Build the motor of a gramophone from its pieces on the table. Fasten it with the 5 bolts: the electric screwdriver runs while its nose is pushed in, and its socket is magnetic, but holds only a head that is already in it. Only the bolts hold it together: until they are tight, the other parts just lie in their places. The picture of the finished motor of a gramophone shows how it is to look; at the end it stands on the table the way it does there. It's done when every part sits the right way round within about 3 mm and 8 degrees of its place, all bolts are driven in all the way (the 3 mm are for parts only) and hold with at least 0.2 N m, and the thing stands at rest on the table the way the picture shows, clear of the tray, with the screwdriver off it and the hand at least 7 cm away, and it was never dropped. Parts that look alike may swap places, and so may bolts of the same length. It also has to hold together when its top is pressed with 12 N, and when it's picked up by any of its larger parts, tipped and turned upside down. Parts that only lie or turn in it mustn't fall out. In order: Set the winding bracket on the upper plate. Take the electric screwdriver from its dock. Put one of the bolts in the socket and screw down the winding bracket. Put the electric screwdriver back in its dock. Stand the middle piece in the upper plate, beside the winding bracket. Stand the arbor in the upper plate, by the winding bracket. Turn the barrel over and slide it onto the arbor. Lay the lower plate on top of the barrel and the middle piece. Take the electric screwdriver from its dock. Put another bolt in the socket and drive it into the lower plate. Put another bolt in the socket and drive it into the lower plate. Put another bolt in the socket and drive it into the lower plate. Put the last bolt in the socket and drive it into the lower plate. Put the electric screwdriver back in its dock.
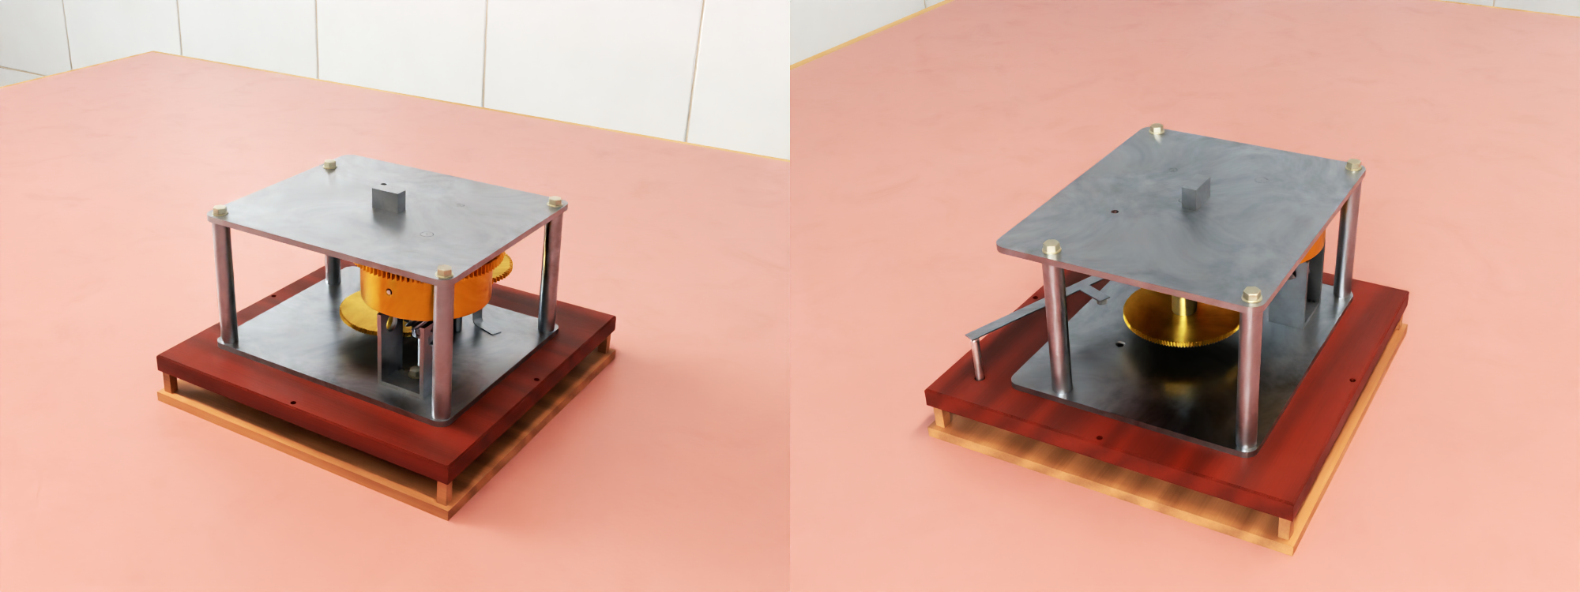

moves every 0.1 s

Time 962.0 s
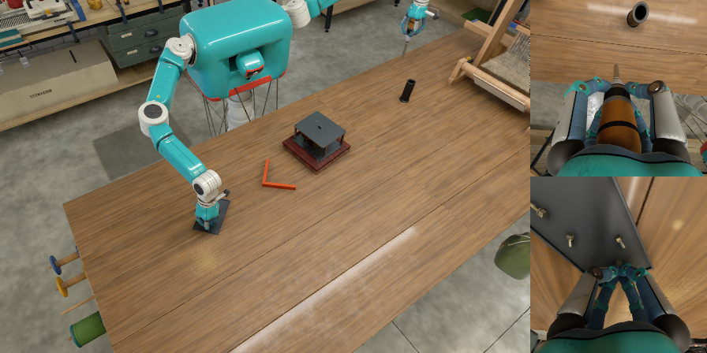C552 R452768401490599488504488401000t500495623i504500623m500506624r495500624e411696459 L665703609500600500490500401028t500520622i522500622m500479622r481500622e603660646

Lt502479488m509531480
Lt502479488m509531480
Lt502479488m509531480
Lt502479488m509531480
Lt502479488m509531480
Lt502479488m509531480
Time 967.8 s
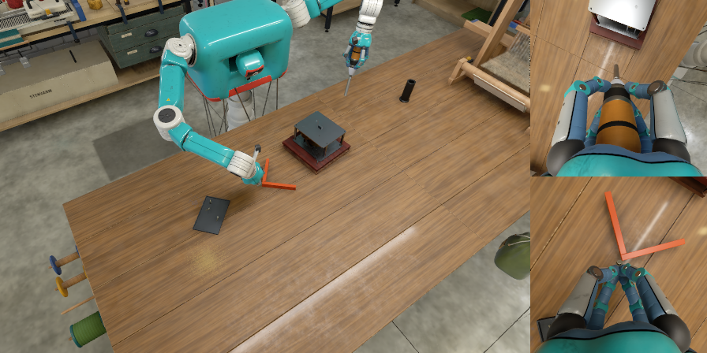C552 R496754443523588543543530415000t500495623i504500623m500506624r495500624e424701460 L589701544485595472404480482028t500520622i522500622m500479622r481500621e607654632

L467499472494515497500t502480488m509531479r518499491
L467499472493515497500t502480488m509531479r518499491
L467500471493514497500t502480488m509531479r518499491e502491468
L467499471494514497500t502480488m509531479r518499491
L466498472493515497500t502480488m509531479r518499491
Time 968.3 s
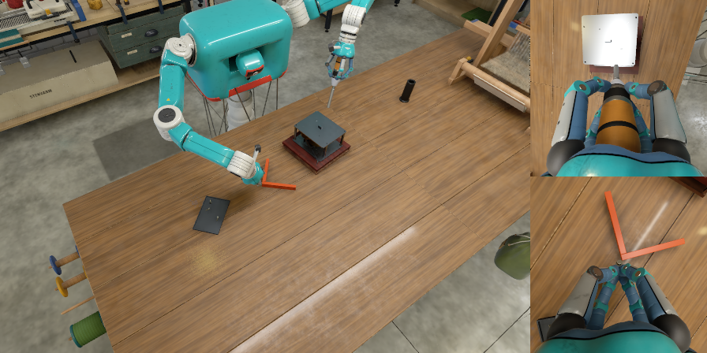C552 R496754443523588543543530415000t500495623i504500623m500506624r495500624e424700460 L570703527482592466402485512028t500520622i522500622m500479622r481500622e608650614

R499498501 L467499473493514497500t502480488m509531479r518499491
L469500472493514496500t502480488m509531479r518499491
L469500470493514496500t502480488m509531479r518499491e494495462
L469500468493514496500t502480488m509531479r518499491
L469500469493514495500t502480488m509531479r518499491
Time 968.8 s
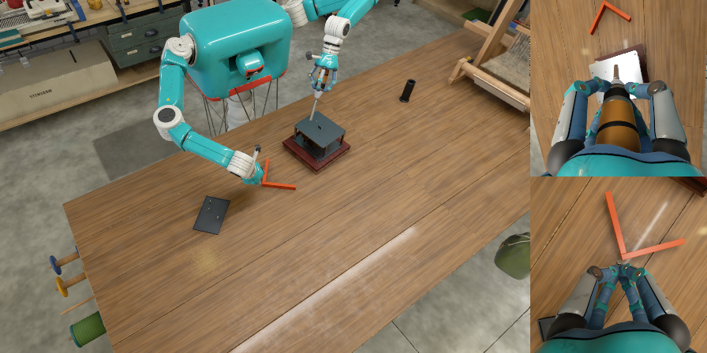C552 R496754443523588543543530415000t500495623i504500623m500506624r495500624e424700460 L553704510479589460408496539028t500520622i522500622m500479622r481500622e606648593

L468501472493514495500t502480488i467499479m509531479r518499490
L468501473492513495500t502480488i467499479m509531479r518499490e486499466
L467501473492513495500t502480488i467499479m509531479r518499490
L467502472493514495500t502480488i468499479m509531479
L468504471492514495500t502480488i468499479m509531479e481503465
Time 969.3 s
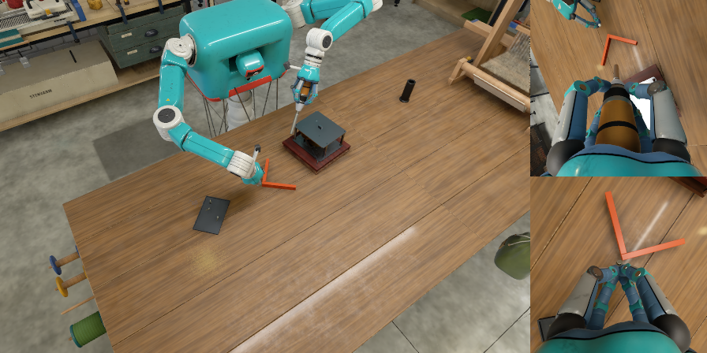C552 R496754443523588543543530415000t500495623i504500623m500506624r495500624e423701460 L534706494475585454422511562028t500520622i522500622m500479622r481500621e597648573

L470507472492513494500t502480488m509531479
L471508472492513494500t502480488i467499479m509531479r518499490
L471511472492513494500t502480488i467499479m509531479r518499490
L470513473492512494500t502480488i467499479m509531479r518499490
L470515474492511494500t502480488i468499479m509531479r518499490
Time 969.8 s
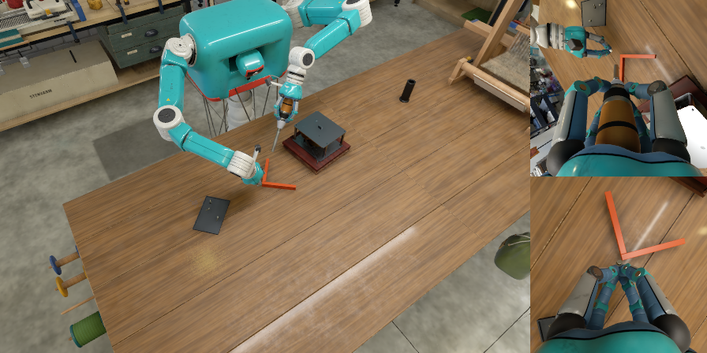C552 R496754443523588543543530415000t500495623i504500623m500506624r495500624e423700460 L518713478473581448441529575028t500520622i522500622m500479622r481500621e586653555

L472517475493510495500t502480488i468499479m509531479r518499490e476512474
L480517481496507497500t502480488i467499479m509531479r518499490
L489515488t502480489i467499479m509531479r518499491
L495510494t502480488i468499479m509531479r518499490
Lt502480488i468499479m509531479r518499490
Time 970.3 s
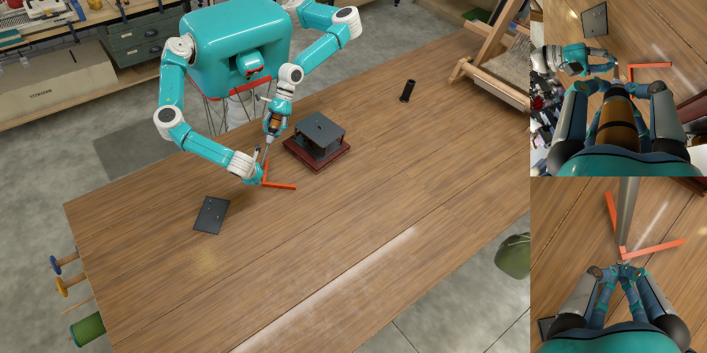C552 R496754443523588543543530415000t500495623i504500623m500506624r495500624e424700460 L510722470471579446449535579028t500520622i522500622m500479622r481500621e576659546

Lt502480488i467499479m509531479r518499490
Lt502480489i467499479m509531479r518499491
Lt502480489i467499479m509531479r518499491
Lt502480489m509531479r518499491
Lt502480488i468499479m509531479r518499490
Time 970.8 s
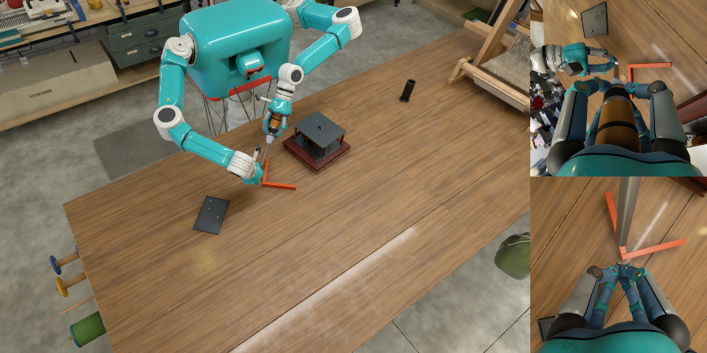C552 R496754443523588543543530415000t500495623i504500623m500506624r495500624e424700460 L510722470471579446449535578028t500520622i522500622m500479622r481500622e576659546

Lt502480489m509531479r518499491
Lt502480488i467499479m509531478r518499490
Lt502480489i467499479m509531479r518499491
Lt502480488i468499479m509531479r518499490
Lt502480488i468499479m509531479r518499490
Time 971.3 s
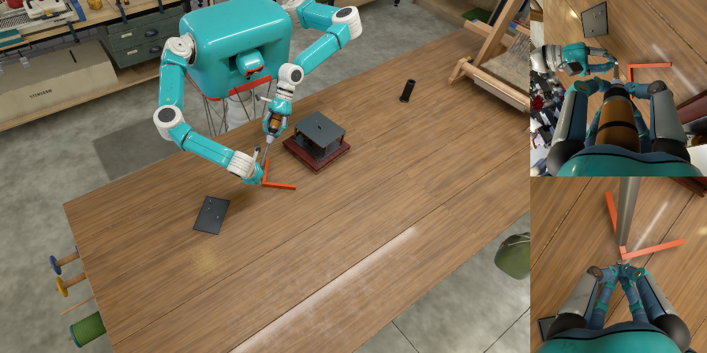C552 R496754443523588543543530415000t500495623i504500623m500506624r495500624e424700460 L510722470471579446449535578028t500520622i522500622m500479622r481500621e576659546

Lt502480488i468499479m509531479r518499490
Lt502480488i467499479m509531479r518499490
Lt502480488i468499479m509531479r518499490
Lt502480489i468499480m509531480r518499491
Lt502480489i468499480m509531480r518499491
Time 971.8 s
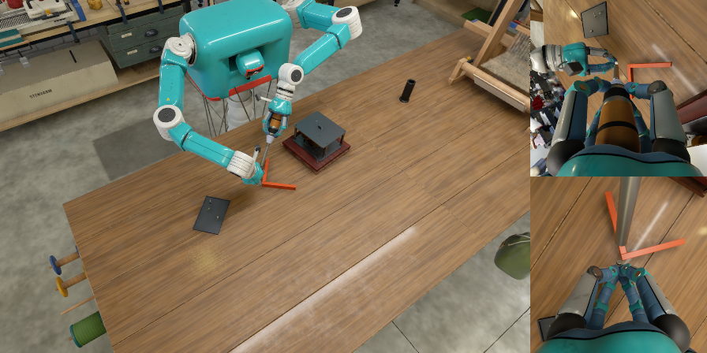C552 R496754443523588543543530415000t500495623i504500623m500506624r495500624e424700460 L510722470471579446449535578028t500520622i522500622m500479622r481500621e576659546

Lt502480488i467499479m509531479r518499490
Lt502480488i467499479m509531479r518499490
Lt502480488i468499479m509531479r518499490
Lt502480489i468499480m509531480r518499491
Lt502480489i468499480m509531480r518499491
Lt502480488i467499479m509531479r518499490
Lt502480489i467499479m509531480r518499491
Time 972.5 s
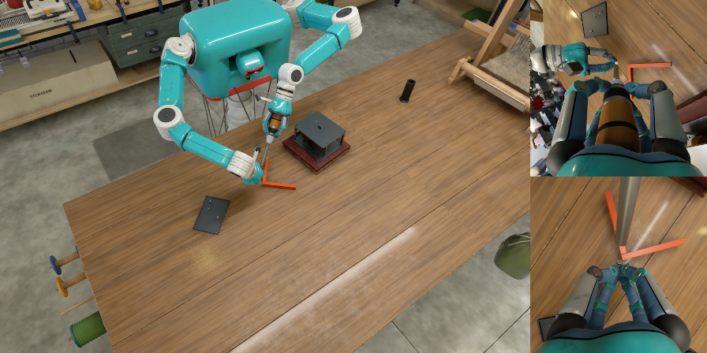C552 R496754443523588543543530415000t500495623i504500623m500506624r495500624e424700460 L510722470471579446449535578028t500520622i522500622m500479622r481500621e576659546

Lt502480488i467499479m509531479r518499490
Lt502480488i468499479m509531479r518499490
Lt502480489i468499480m509531480r518499491
Lt502480489i468499480m509531480r518499491
Lt502480488i467499479m509531479r518499490
Lt502480489i467499479m509531479r518499490
Lt502480488i467499479m509531479r518499490
Lt502480489i468499480m509531480r518499491
Lt502480489i468499480m509531480r518499491
Lt502480488i468499479m509531479r518499490
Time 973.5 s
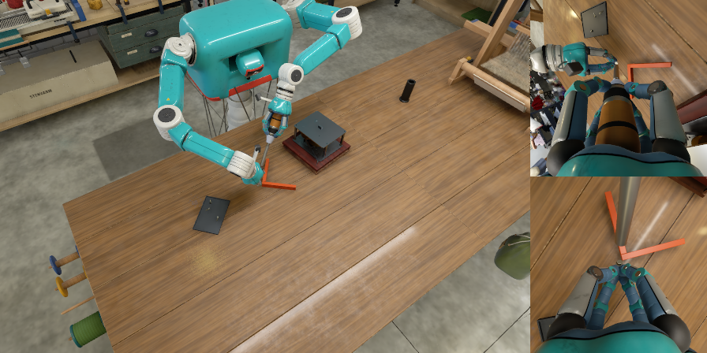C552 R496754443523588543543530415000t500495623i504500623m500506624r495500624e424700460 L510722470471579446449535578028t500520622i522500622m500479622r481500621e576659546

Lt502480489i467499479m509531479r518499490
Lt502480489i467499479m509531479r518499490
Lt502480489i468499480m509531480r518498491
Lt502480489i468499480m509531480r518498491
Lt502480488i467499479m509531479r518498490
Lt502480489i467499479m509531479r518498490
Lt502480489i467499479m509531479r518498490
Lt502481489i468499480m509531480r518498491
Lt502481489i468499480m509531480r518498491
Lt502480489i467499479m509531479r518498490
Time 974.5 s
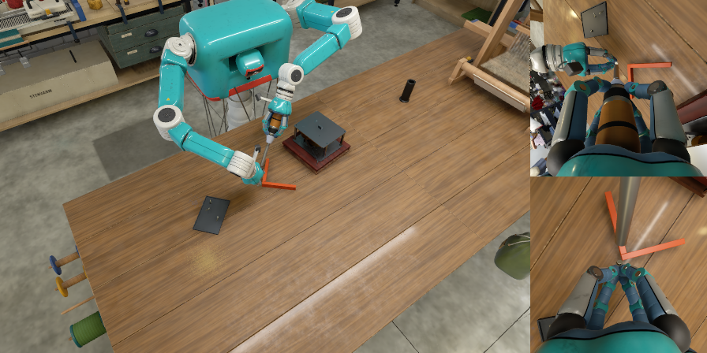C552 R496754443523588543543530415000t500495623i504500623m500506624r495500624e424700460 L510722470471579446449535578028t500520622i522500622m500479622r481500622e576659546

Lt502480489i467499479m509531479r518498490
Lt502481489i467499479m509531479r518498490
Lt502481489i468499480m509531480r518498491
Lt502481489i468499480m509531480r518498491
Lt502481489i468499479m509531479r518498490
Lt502481489i467499479m509531479r518498490
Lt502481489i467499479m509531479r518498490
Lt502481489i468499479m509531479r518498490
Lt502481489i468499479m509531479r518498490
Lt502481489i468499479m509531479r518498490
Lt502481489i468499479m509531479r518498490
Lt502481489i468499479m509531479r518498490
Lt502481489i468499479m509531479r518498490
Lt502481489i468499479m509531479r518498490
Lt502481489i468499479m509531479r518498490
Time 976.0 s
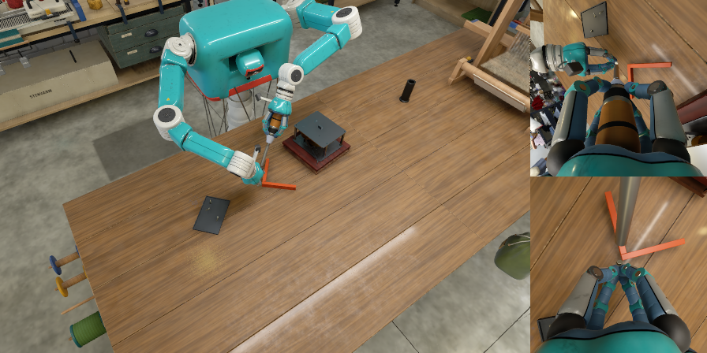C552 R496754443523588543543530415000t500495623i504500623m500506624r495500624e424700460 L510722470471579446449535578028t500520622i522500622m500479622r481500621e576659546

Lt502481489i468499479m509531479r518498490
Lt502481489i468499479m509531479r518498490
Lt502481489i468499479m509531479r518498490
Lt502481489i468498479m509531479r518498490
Lt502481489i468498479m509531479r518498490
Lt502481489i468498479m509531479r518498490
Lt502481489i468498479m509531479r518498490
Lt502481489i468498479m509531479r518498490
Lt502481489i468498479m509531479r518498490
Lt502481489i468498479m509531479r518498490
Lt502481489i468498479m509531479r518498490
Lt502481489i468498479m509531479r518498490
Lt502481489i468498479m509531479r518498490
Lt502481489i468498479m509531479r518498490
Lt502481489i468498479m509531479r518498490
L501500499500501501500t502481489i468498479m509531479r518498490
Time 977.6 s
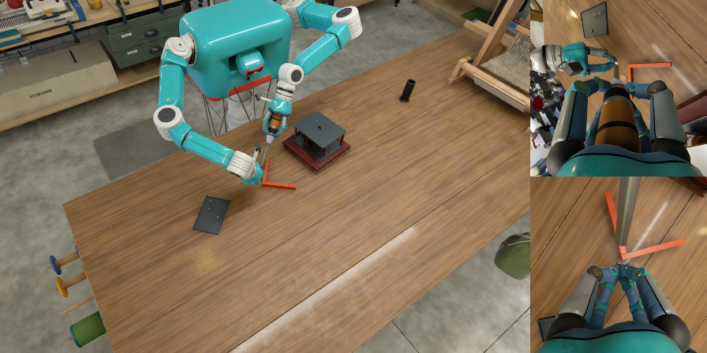C552 R496754443523588543543530415000t500495623i504500623m500506624r495500624e424700460 L510722470471579446449535579028t500520622i522500622m500479622r481500621e576659546

L503505494500502502500t502481489i468498479m509531479r518498490
L504509491501503504500t502481489i468498479m509531479r518498490
L503510490502504504500t502481489i468498479m509531479r518498490
L501508492501503503500t502481489i468498479m509531479r518498490
L499505495t502481489i468498479m509531479r518498490
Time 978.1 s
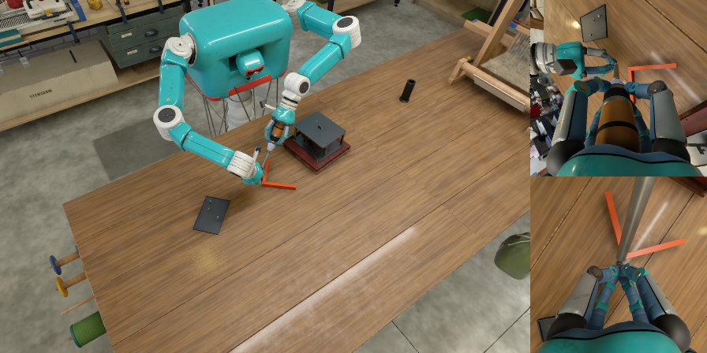C552 R496754443523588543543530415000t500495623i504500623m500506624r495500624e424700460 L511727465464578449451530582028t500520622i522500622m500479622r481500621e578667544

R499497501 L498502498t502481489i467498479m509531479r518498490
Lt502481489i467498479m509531479r518498490
Lt502481489i468498479m509531479r518498490
Lt502481489i468498479m509531479r518498490
Lt502481489i468498479m509531479r518498490
Lt502481489i467498479m509531479r518498490
Lt502481489i467498479m509531479r518498490
Lt502481489i468498479m509531479r518498490
Lt502481489i468498479m509531479r518498490
Lt502481489i468498479m509531479r518498490
L499499501t502481489i468498479m509531479r518498490
L499500500t502481489i468498479m509531479r518498490
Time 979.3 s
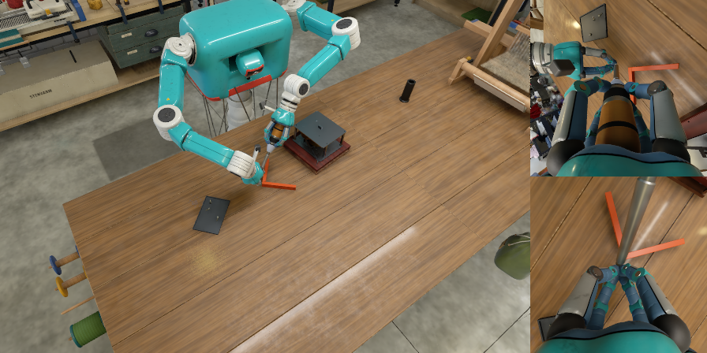C552 R496754443523588543543530415000t500495623i504500623m500506624r495500624e424700460 L511728464464578449451530582028t500520622i522500622m500479622r481500621e577668544

L498500500t502481489i468498479m509531479r518498490
L498500500t502481489i468498479m509531479r518498490
R500498501 L499500500502496503500t502481489i468498479m509531479r518498490
L500500501505490507500t502481489i468498479m509531479r518498490
L500500502506487509500t502481489i468498479m509531479r518498490
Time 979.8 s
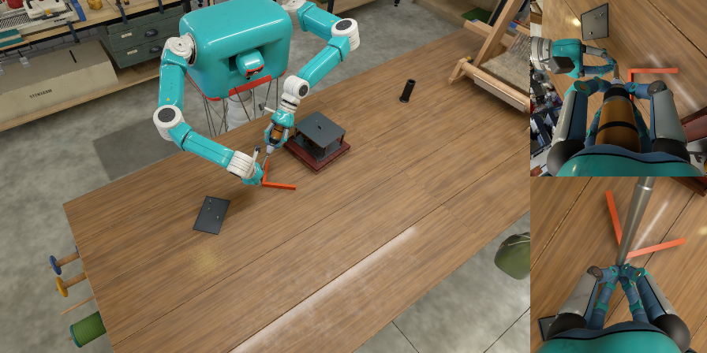C552 R496754443523588542543530415000t500495623i504500623m500506624r495500624e424700460 L511729464463578450444525579028t500520622i522500622m500479622r481500621e577669543

L499499502507486509500t502481489i468498480m509531479r518498490
L497498501507486509500t502481489i468498479m509531479r518498490
L496497500507486510500t502481489i468498479m509531479r518498490
L497497499507486510500t502481489i468498479m509531479r518498490
L499498499507487509500t502481490i467498479m509531480r518498491
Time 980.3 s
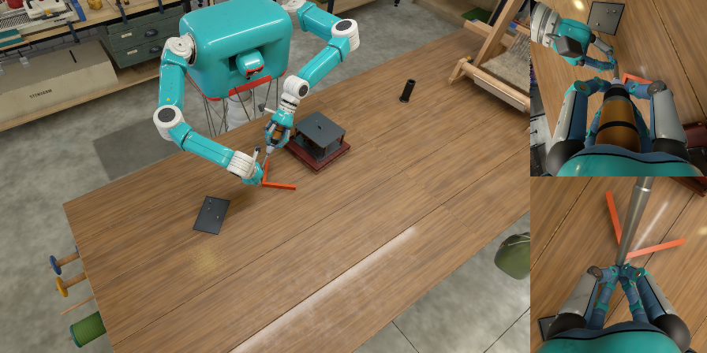C552 R496754443523588543543530415000t500495623i504500623m500506624r495500624e424700460 L510729464463578450424505564028t500520622i522500622m500479622r481500621e577670543

L500498500506487509500t502481489i467498478m509531479r518498490e499499500
Re500501499 L501498500506486510500t502481489i467498479m509531479r518498490
L500498500508483512500t502481489i468498479m509531479r518498490
L499497501510479515500t502481489i468498479m509531479r518498490
L498500502511477516500t502481489i468498479m509531479r518498490
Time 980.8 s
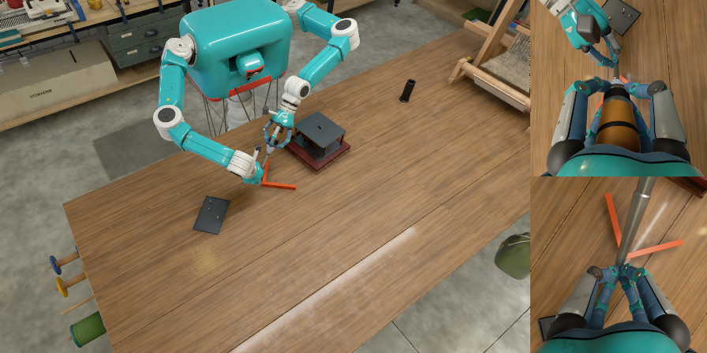C552 R496753443523587543543530415000t500495623i504500623m500506624r495500624e424700460 L510729464461578451409476534028t500520622i522500622m500479622r481500621e577669543

L499498501512476517500t502481489i468498479m509531479r518498490
L499497502512476517500t502481489i468498479m509531479r518498490
L499497502512476517500t502481489i468498480m509531479r518498490
L499497501512476517500t502481489i468498480m509531479r518498490
L500498501512476516500t502481490i468498480m509531480r518498491
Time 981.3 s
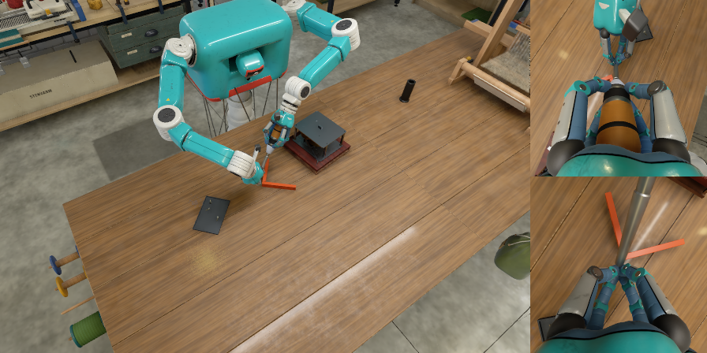C552 R496754443523587543543530415000t500495623i504500623m500506624r495500624e423700460 L510729464459577450416447488028t500520622i522500622m500478622r481500621e577669544

L500498501512476516500t502481489i468498479m509531479r518497490
L500498501512476517500t502481490i468498480m509532479r518497491
L500497501512476517500t502481490i468498480m509532479r518497491
L500497501512476516500t502481489i468498479m509531479r518497490
L499497501508483511500t502481489i468498479m509531479r518497490
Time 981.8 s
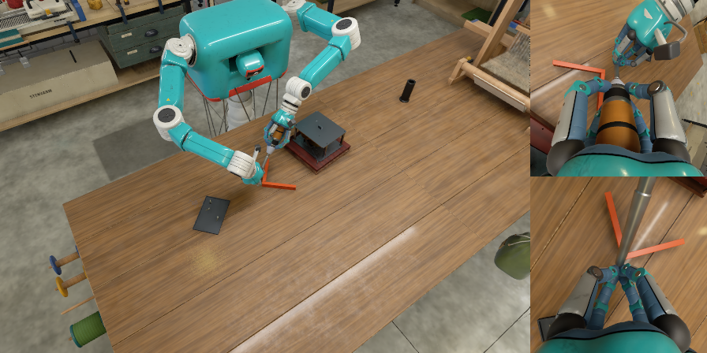C552 R496754443523587543543530415000t500495623i504500623m500506624r495500624e423700460 L510729463459575449456434438028t500520622i522500622m500478622r481500621e577668544

L499498501503493505500t502481489i468498479m509531479r518497490
Lt502481489i468498480m509531479r518497490
Lt502481489i468498480m509531479r518497490
Lt502481490i468498480m509531480r518497491
Lt502481489i468498479m509531479r518497490
Lt502481489i468498479m509531479r518497490
Lt502481489i468498479m509531479r518497490
Lt502482490i468498480m509531480r518497491
Lt502482490i468498480m509531480r518497491
Lt502482490i468498480m509531479r518497491
Lt502482490i468498480m509532479r518497491
Lt502482490i468498480m509532479r518497491
Lt502482490i468498480m509531479r518497491
Lt502482489i468498479m509531479r518497490
Lt502482490i468498480m509531479r518497491
Lt502482490i468498480m509531479r518497491
Lt502482490i468497480m509531479r518497491
Lt502482490i468497479m509531479r518497490
Lt502482490i468497479m509531479r518497490
Lt502482490i468497480m509531479r518497491
Lt502482490i468497480m509531479r518497491
Lt502482490i468497480m509531479r518497491
Lt502482490i468497479m509531479r518497490
Lt502482490i468497479m509531479r518497490
Lt502482490i468497480m509531479r518497491
